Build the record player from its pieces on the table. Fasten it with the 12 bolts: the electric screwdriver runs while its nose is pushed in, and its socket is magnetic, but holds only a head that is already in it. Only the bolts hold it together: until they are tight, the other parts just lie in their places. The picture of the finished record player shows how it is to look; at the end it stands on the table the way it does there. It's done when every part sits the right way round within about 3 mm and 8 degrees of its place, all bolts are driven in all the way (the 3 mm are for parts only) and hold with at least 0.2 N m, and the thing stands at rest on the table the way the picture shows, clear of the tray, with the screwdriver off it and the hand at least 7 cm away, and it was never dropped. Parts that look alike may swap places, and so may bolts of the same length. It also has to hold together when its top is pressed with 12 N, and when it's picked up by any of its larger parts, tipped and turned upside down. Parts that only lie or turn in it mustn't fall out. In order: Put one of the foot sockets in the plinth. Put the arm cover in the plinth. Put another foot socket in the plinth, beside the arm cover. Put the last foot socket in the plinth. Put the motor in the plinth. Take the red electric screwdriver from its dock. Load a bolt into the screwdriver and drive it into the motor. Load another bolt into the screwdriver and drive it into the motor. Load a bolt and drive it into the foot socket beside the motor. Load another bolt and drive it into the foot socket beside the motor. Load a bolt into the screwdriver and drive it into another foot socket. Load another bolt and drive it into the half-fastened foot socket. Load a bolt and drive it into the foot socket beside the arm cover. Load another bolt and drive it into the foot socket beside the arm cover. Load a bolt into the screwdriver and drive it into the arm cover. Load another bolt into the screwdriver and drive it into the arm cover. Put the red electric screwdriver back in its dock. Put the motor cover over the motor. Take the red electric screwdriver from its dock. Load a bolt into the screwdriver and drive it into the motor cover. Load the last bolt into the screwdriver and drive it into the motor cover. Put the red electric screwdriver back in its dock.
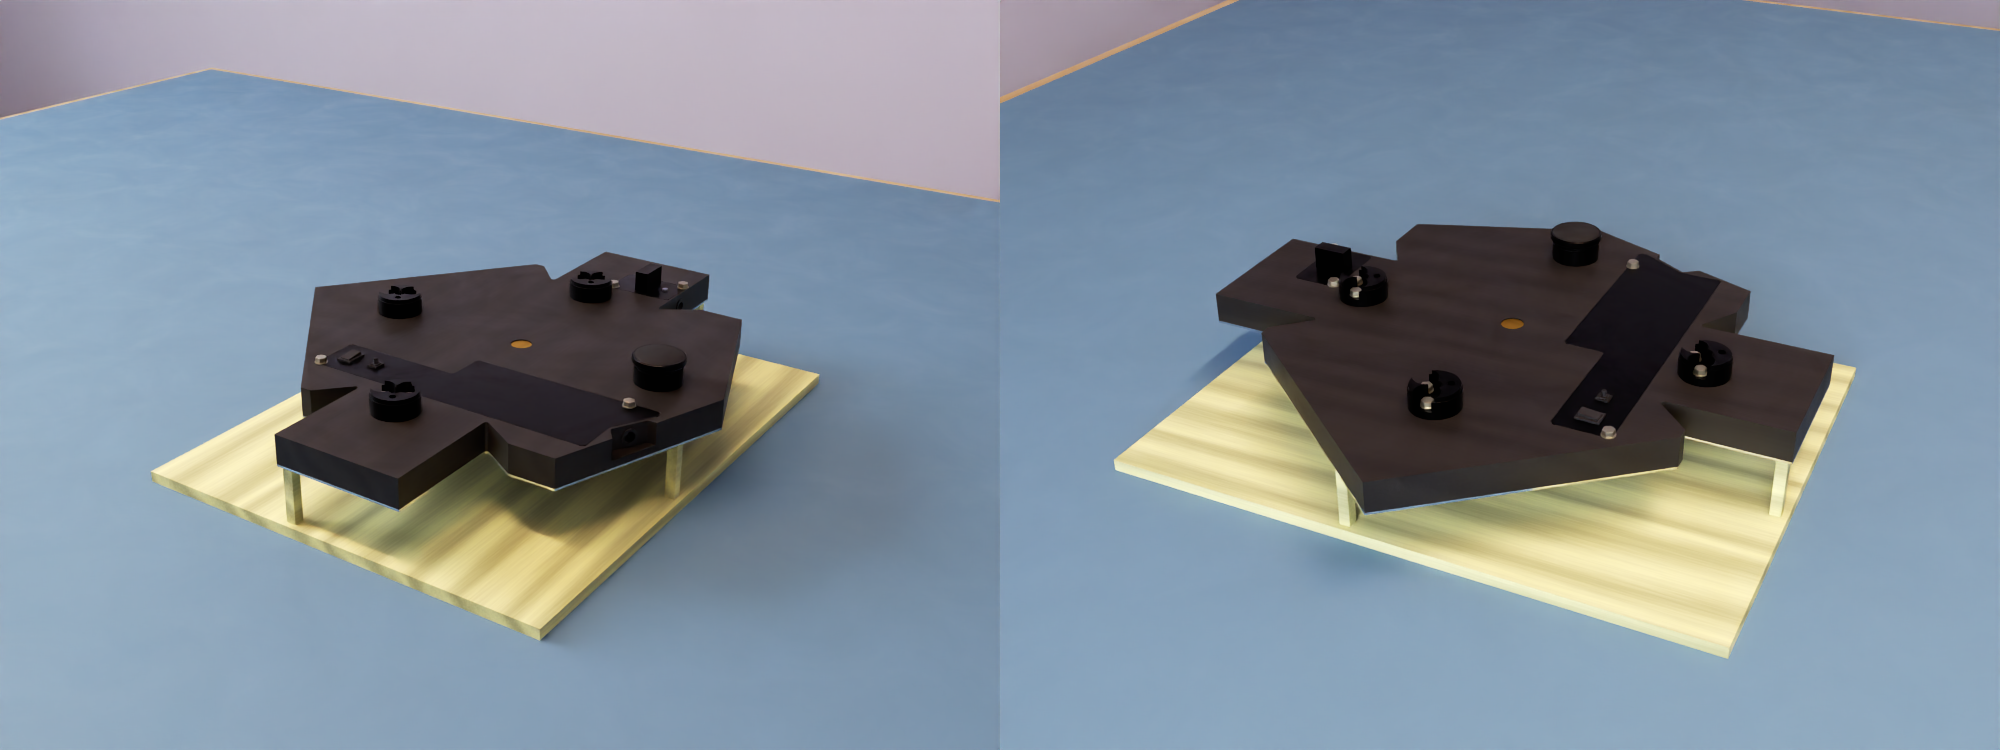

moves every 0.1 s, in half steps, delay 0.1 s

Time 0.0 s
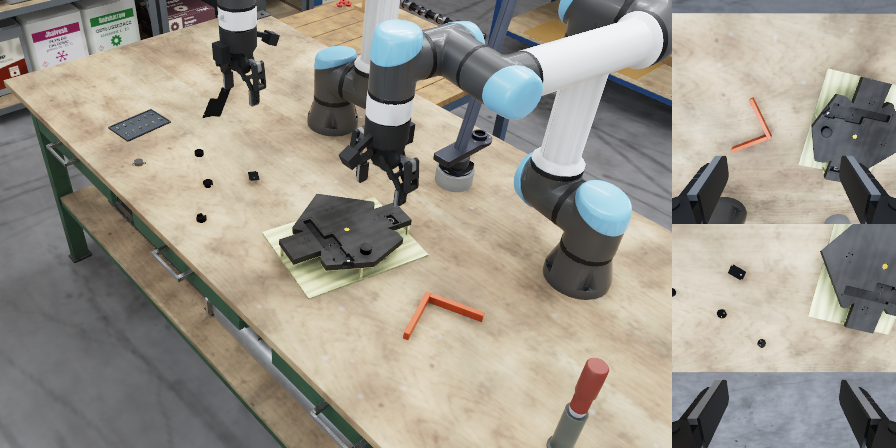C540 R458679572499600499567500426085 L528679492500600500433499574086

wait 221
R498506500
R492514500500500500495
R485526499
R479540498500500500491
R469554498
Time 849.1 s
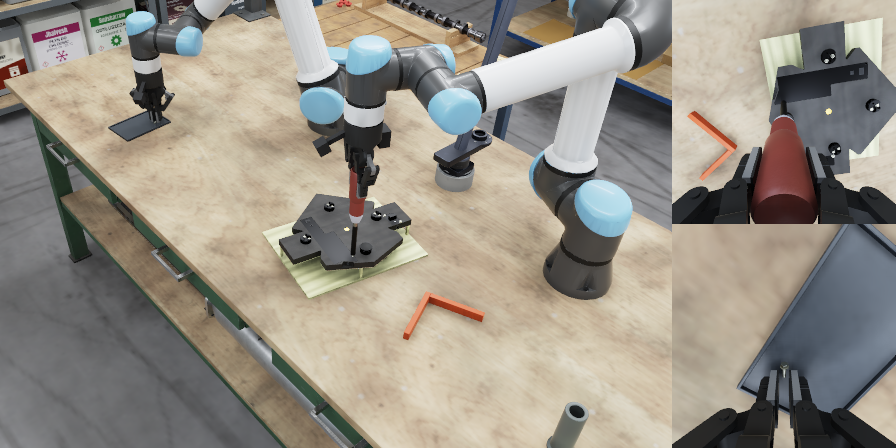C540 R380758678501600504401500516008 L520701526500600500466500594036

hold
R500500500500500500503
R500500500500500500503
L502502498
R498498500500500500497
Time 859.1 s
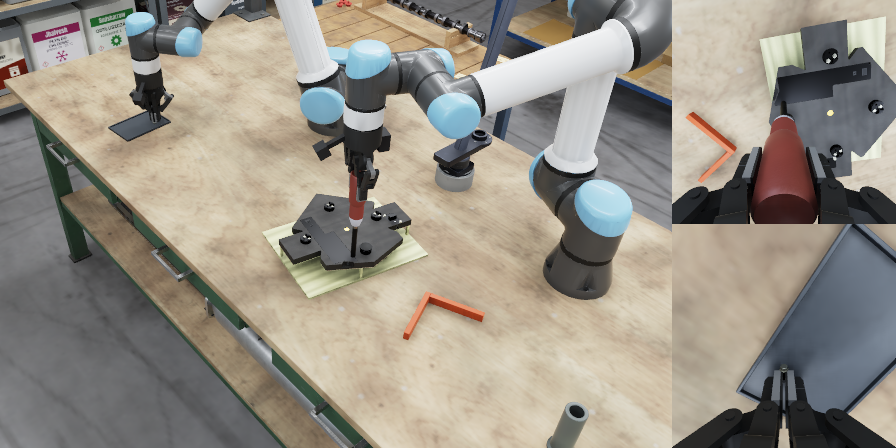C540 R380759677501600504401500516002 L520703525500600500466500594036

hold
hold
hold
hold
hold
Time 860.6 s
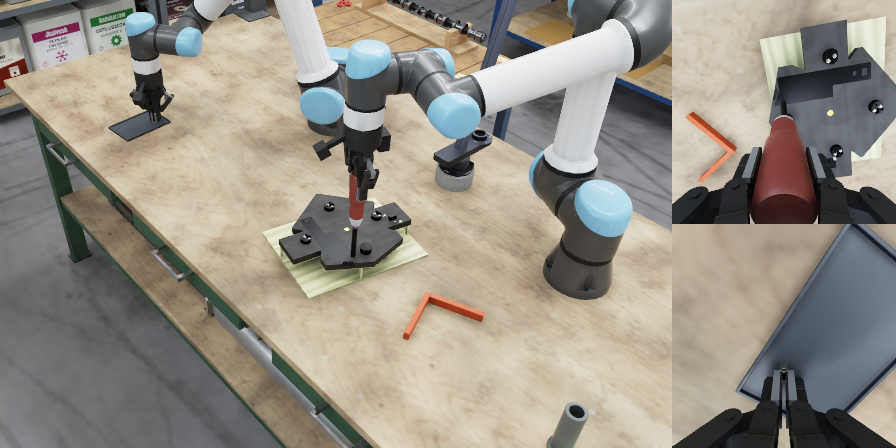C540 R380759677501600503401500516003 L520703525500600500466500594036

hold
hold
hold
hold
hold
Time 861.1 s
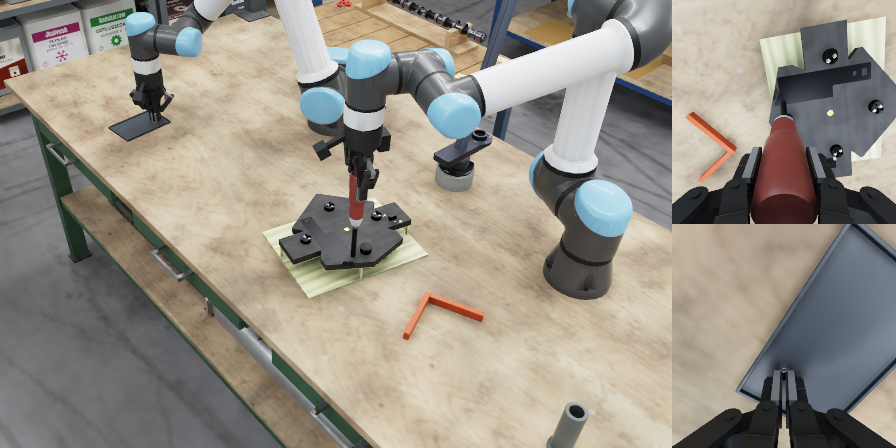C540 R380759677501600503401500516003 L520703525500600500466500594036

hold
hold
hold
hold
hold
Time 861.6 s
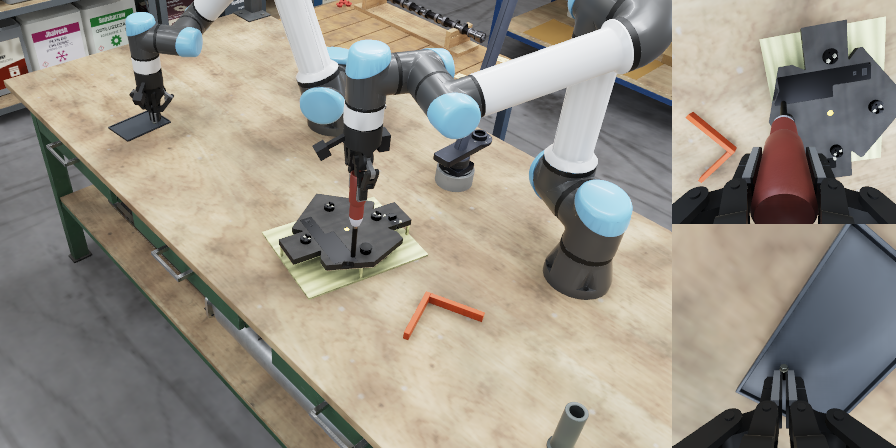C540 R380759677501600503401500516003 L520703525500600500466500594036

hold
hold
hold
hold
hold
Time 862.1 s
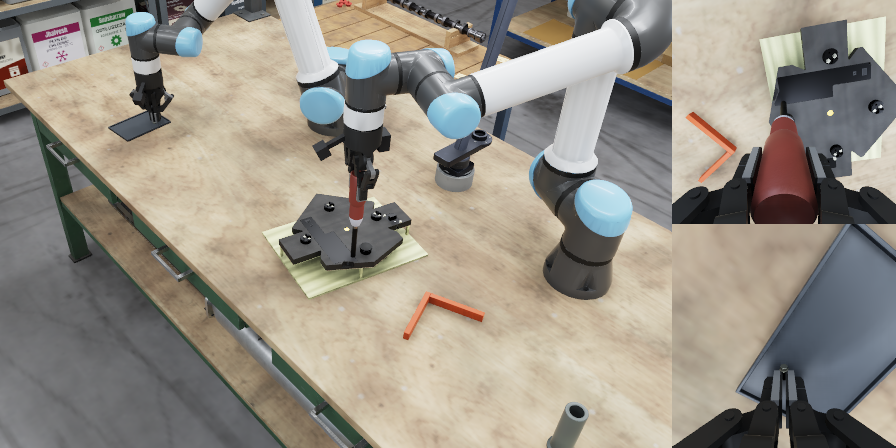C540 R380759677501600503401500516003 L520703525500600500466500594036

hold
hold
hold
hold
hold
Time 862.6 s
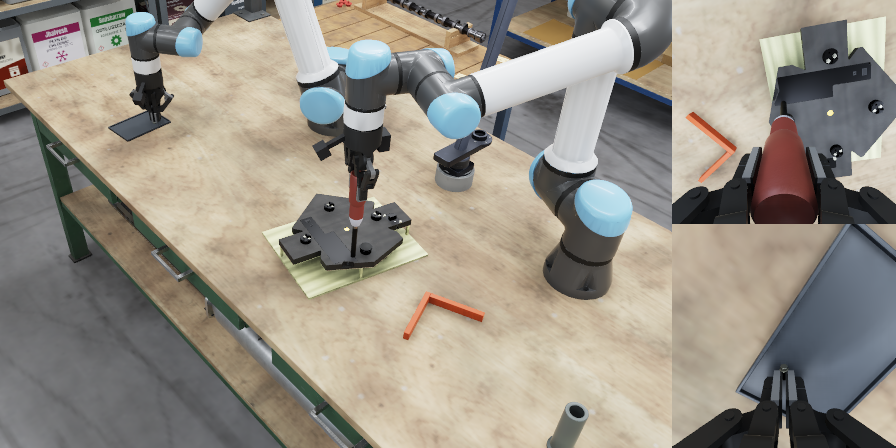C540 R380759677501600503401500516003 L520703525500600500466500594036

hold
hold
hold
hold
hold
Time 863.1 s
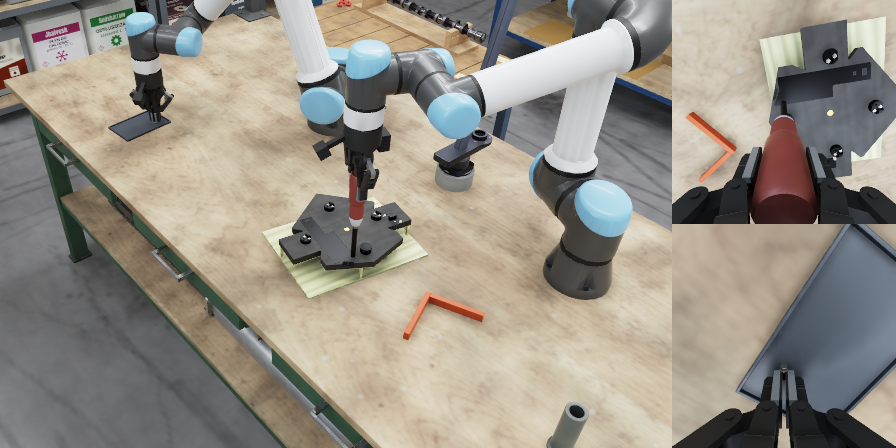C540 R380759677501600503401500516003 L520703525500600500466500594036

hold
hold
hold
hold
hold
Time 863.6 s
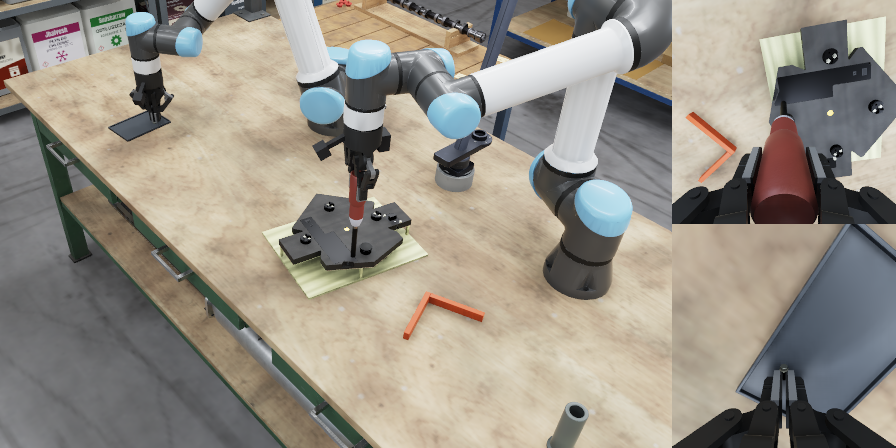C540 R380759677501600503401500516003 L520703525500600500466500594036

hold
hold
hold
hold
hold
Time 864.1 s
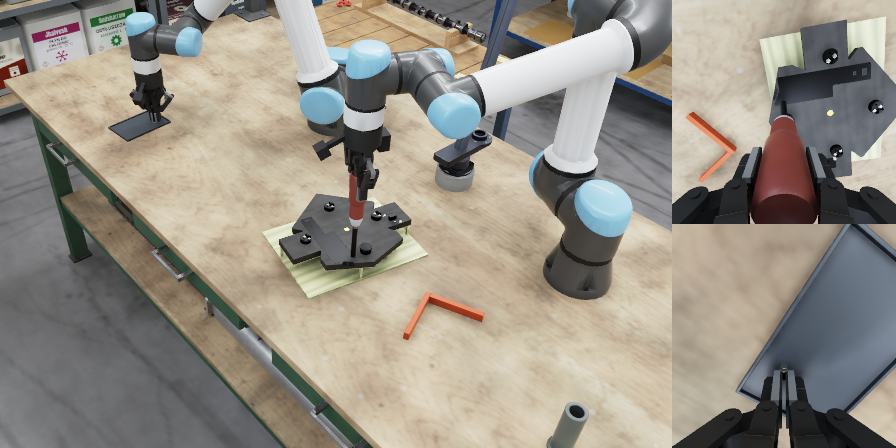C540 R380759677501600503401500516003 L520703525500600500466500594036

hold
hold
hold
hold
hold
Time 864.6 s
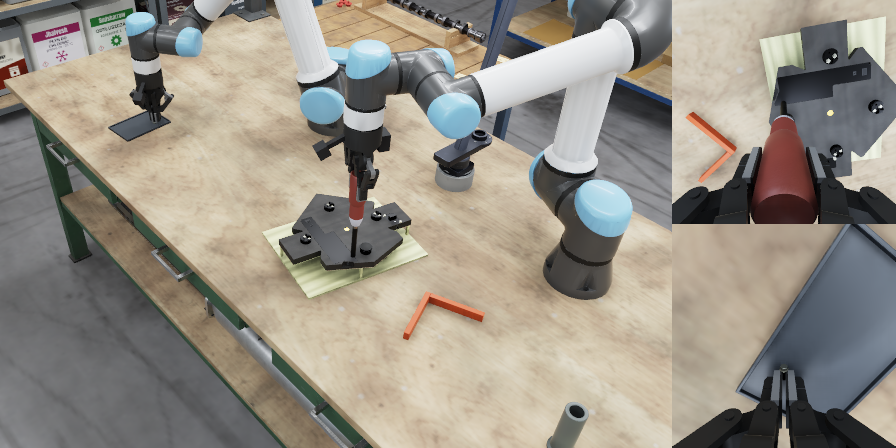C540 R380759677501600503401500516003 L520703525500600500466500594036

hold
hold
hold
hold
hold
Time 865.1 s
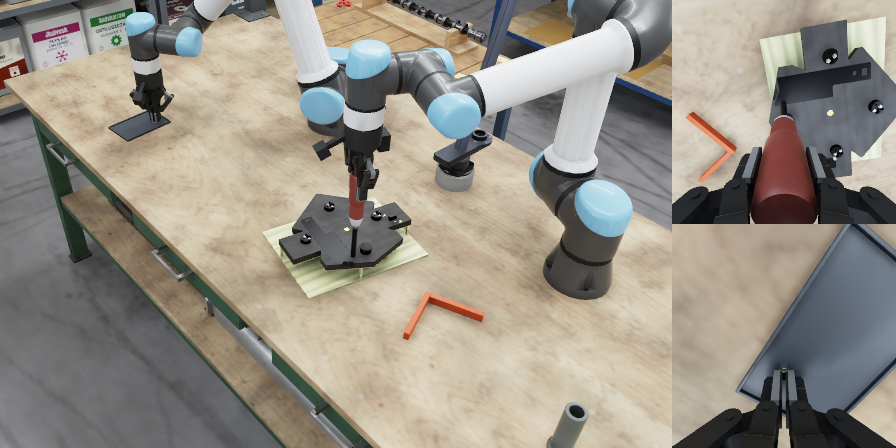C540 R380759677501600503401500516003 L520703525500600500466500594036

hold
hold
hold
R500502500502500500490
hold
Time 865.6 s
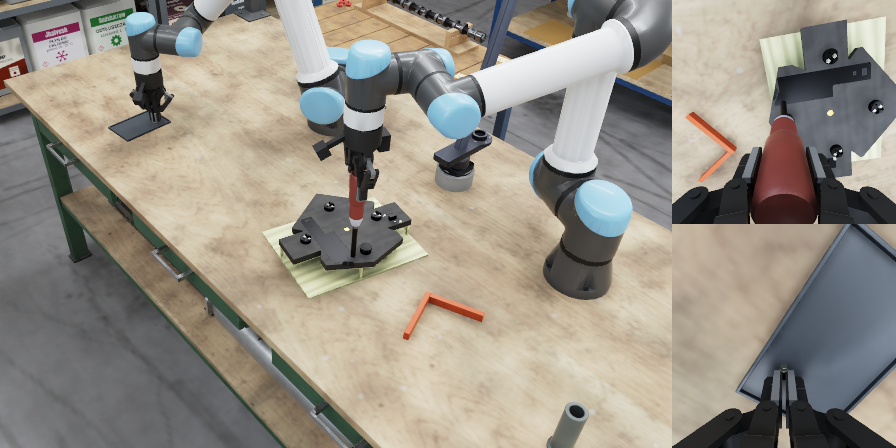C540 R380759677501600503401500516003 L520703525500600500466500594036

hold
hold
hold
hold
hold
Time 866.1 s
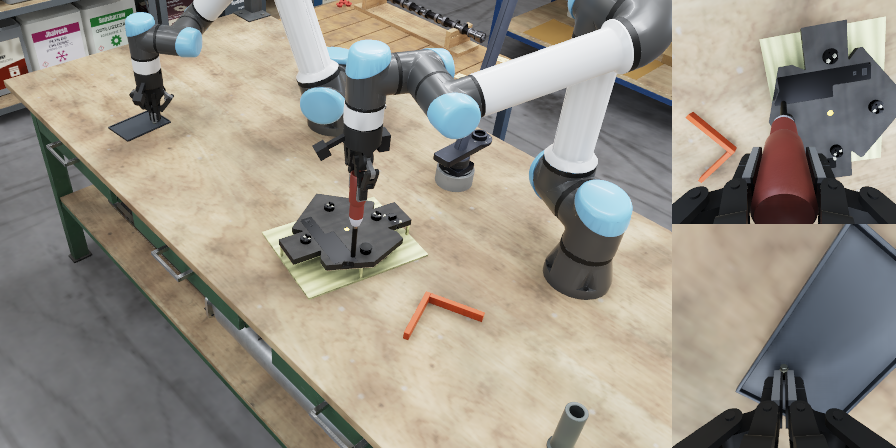C540 R380759677501600504401500516002 L520703525500600500466500594036

hold
hold
hold
hold
hold
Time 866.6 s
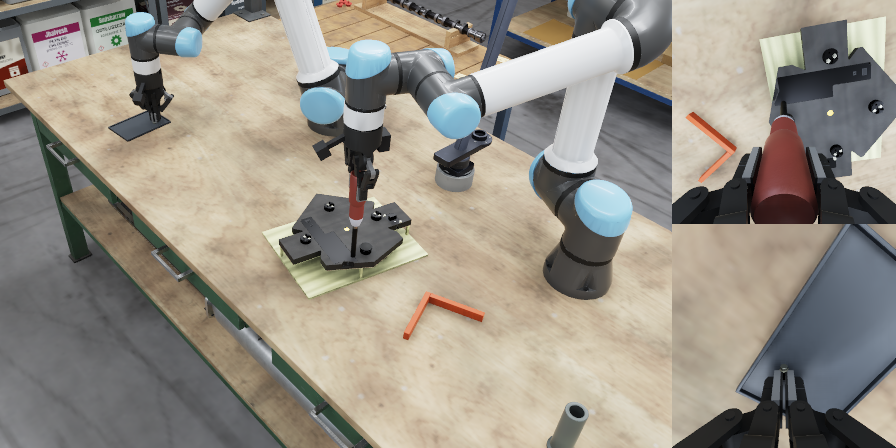C540 R380759677501600504401500516002 L520703525500600500466500594036

hold
hold
hold
hold
hold
